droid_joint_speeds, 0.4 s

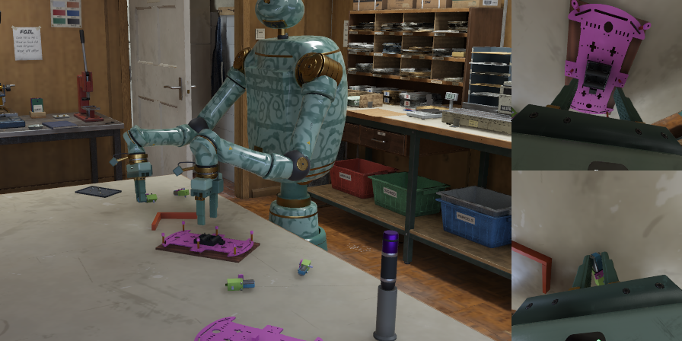R joints 38 13 -27 71 72 -108 -129, 526 -161 38, 3 24 -97, 9 -97 -24, 19. L joints 29 16 -7 90 78 -146 15, 480 303 91, 0 0 -100, -78 -63 0, 66. Torso joints 363. Base. Camera 1173 1871 626, -46 -86 -23, -88 47 1

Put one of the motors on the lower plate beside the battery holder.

[0.05, 0.03, 0.06, 0.26, 0.25, -0.40, 0.33, 1.00, 0.00, 0.00, 0.00, 0.00, -0.01, 0.01, -0.01, 0.40, 0.001, 0.000, 0.000, 0.000]
